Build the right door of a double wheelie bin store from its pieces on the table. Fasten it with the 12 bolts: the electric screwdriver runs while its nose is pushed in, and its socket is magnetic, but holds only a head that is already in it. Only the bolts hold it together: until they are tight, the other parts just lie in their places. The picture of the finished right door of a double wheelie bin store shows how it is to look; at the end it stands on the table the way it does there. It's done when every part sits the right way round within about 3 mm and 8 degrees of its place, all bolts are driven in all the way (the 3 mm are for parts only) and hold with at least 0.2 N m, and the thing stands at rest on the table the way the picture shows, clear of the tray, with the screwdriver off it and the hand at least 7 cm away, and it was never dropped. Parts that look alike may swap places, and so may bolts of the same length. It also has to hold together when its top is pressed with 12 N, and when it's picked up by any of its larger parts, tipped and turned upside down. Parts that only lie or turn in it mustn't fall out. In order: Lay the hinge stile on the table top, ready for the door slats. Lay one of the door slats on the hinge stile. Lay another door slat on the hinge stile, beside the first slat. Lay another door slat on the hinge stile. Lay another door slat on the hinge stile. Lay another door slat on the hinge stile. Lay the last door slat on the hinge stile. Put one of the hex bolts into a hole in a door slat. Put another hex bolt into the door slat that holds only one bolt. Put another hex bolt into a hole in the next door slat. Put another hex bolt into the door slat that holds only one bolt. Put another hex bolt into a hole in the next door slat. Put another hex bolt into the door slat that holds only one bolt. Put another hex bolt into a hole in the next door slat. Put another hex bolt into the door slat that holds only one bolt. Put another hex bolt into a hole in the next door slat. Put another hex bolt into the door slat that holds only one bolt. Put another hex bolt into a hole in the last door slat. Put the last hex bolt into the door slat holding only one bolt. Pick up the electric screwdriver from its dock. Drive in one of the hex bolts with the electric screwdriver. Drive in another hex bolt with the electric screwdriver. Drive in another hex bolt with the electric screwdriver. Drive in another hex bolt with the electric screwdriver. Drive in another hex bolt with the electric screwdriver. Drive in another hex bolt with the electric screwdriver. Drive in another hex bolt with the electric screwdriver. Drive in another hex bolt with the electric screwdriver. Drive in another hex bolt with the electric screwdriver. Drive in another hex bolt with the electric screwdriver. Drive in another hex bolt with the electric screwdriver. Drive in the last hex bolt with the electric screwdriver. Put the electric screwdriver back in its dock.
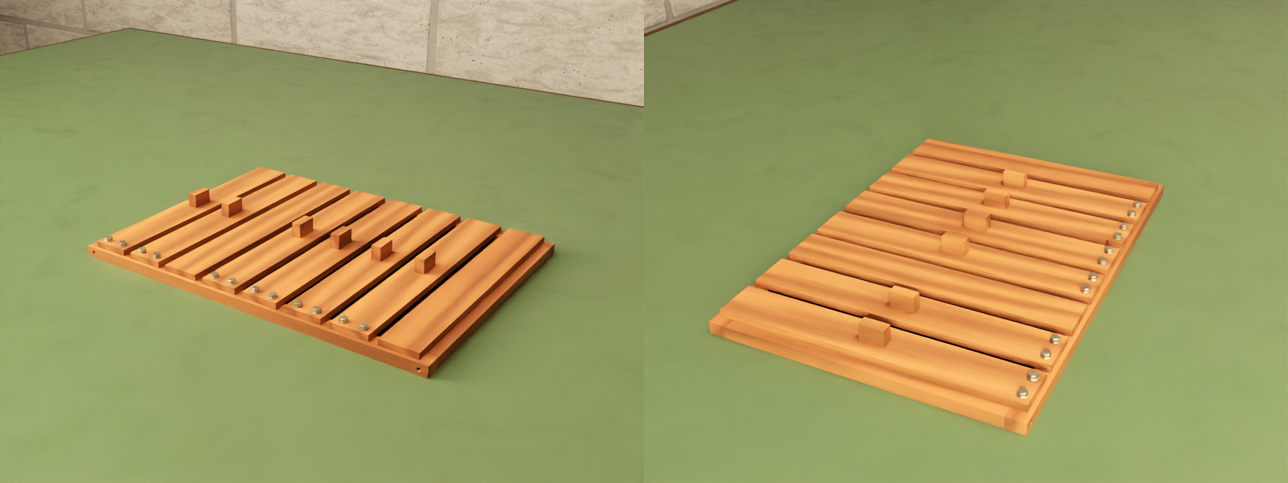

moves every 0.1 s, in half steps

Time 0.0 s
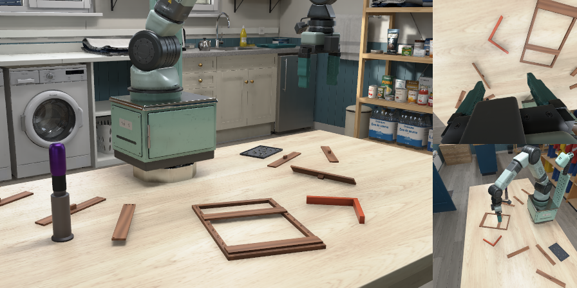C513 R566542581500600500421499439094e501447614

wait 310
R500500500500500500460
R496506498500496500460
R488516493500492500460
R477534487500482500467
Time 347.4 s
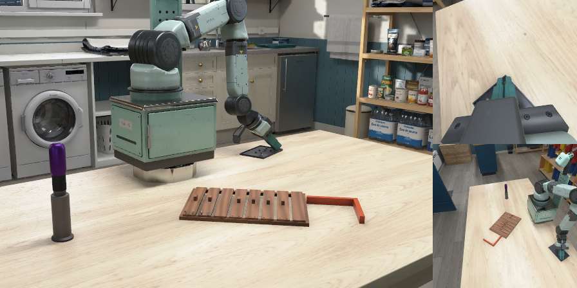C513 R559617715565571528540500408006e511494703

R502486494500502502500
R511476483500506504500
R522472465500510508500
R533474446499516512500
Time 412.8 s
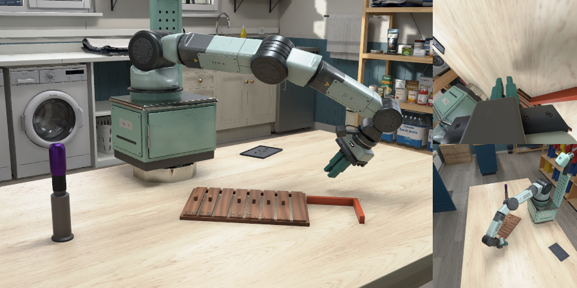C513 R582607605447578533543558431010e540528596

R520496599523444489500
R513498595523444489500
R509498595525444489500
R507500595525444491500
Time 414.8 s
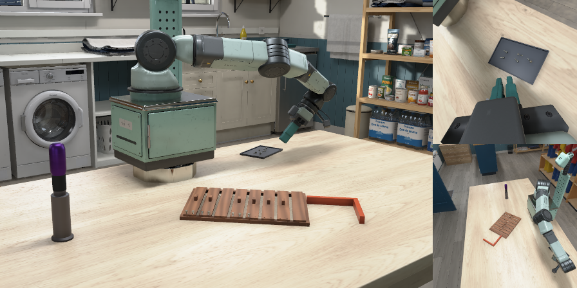C513 R560608704440577478488519598010e545532661

R437512561526450509500
R447514551522456509500
R460512538516468507500
R475506523510480505500
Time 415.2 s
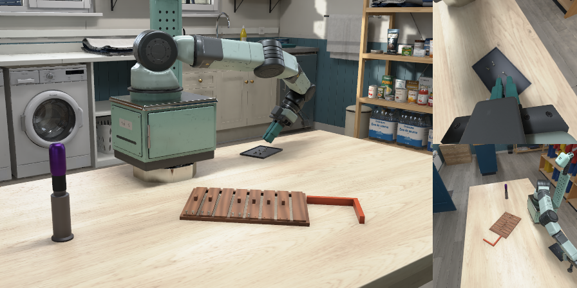C513 R548610716443577471456502590010e542533669

R491502510
hold
hold
hold
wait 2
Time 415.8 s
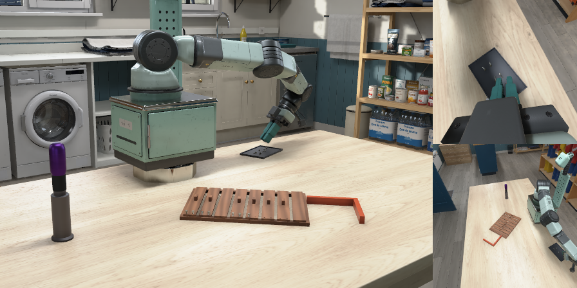C513 R547611717443577470453500588010e542533670

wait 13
R500502500
R500508498
R500516498
R500522500
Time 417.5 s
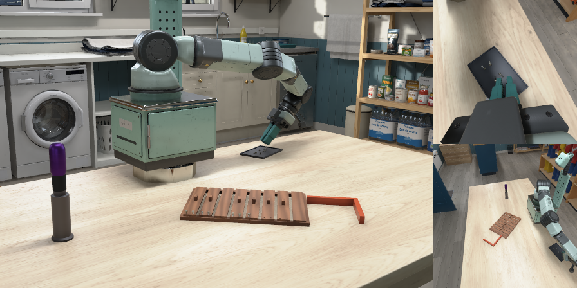C513 R547613717443577470453500588010e542534670

R498522502
R500518500
R502512500
R500508500
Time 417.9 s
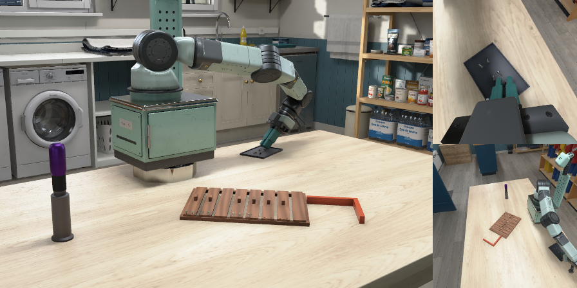C513 R547616717443577470453500588010e541537672

R498506502
R500504500
hold
R500504500
R500504500500498500490
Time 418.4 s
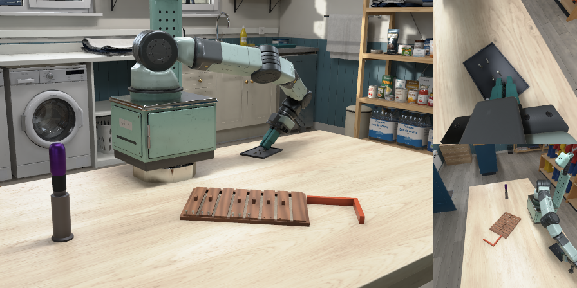C513 R547617717443577470453500588010e540538672

hold
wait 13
R500502500
R500496498
R504486492498506498500
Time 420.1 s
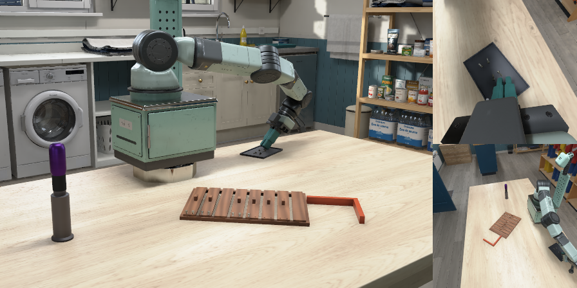C513 R547617717443577469452500588006e540537672

R513474485494514498500
R526468467490524495500e518480457
R537470448484538493500
R546476434478550491500
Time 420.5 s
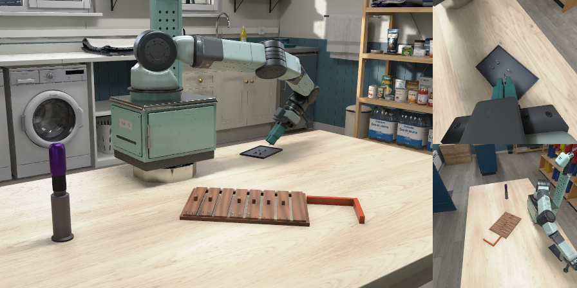C513 R552610709441577475470508595006e544533663

R550480429476554491500
R550484425474558491500
R546490424474558493500
R543496420474558495500
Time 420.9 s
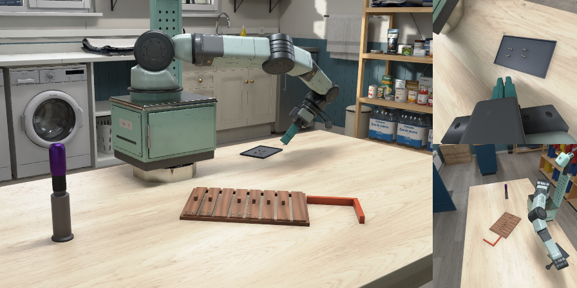C513 R563607693438577486513527595006e548527648

R539498418474556497500
R535498416474556497500
R535498416474556497500
R531498412474558499500e496490428
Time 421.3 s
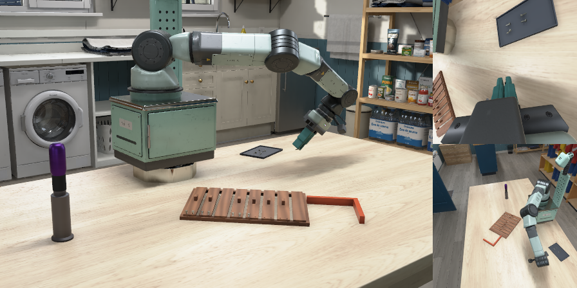C513 R571607675437578499552543574006e549524633

R523498411474556501500
R517500409474556503500
R513498411476556503500
R511498408476556503500
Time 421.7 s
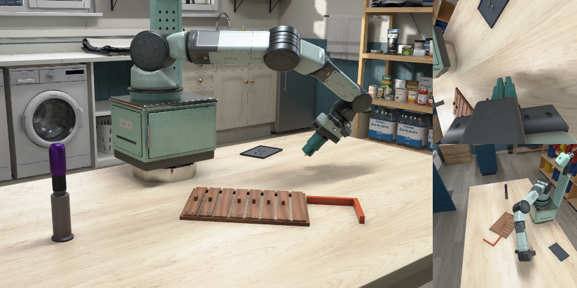C513 R575606655438578511576555536006e547521618

R507500404476558505500
R505500410476558507500
R503502414475558509500
R499502416475558509500
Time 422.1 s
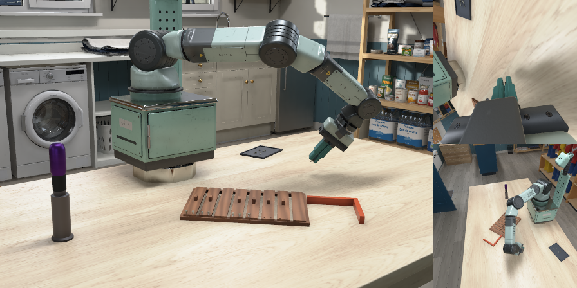C513 R576606635442579523579561490006e543518604

R493502415477556511500
R489500415477556511500
R487500415477558513500
R485500415479556513500
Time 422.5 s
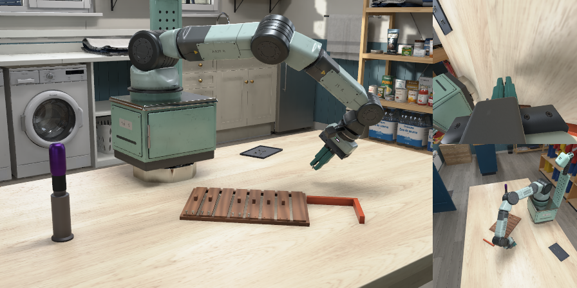C513 R574606617448579533560561448006e537514593

R479502411481556513500e463492442
R473500410481558515500
R475498412481560517500
R473498416481558517500
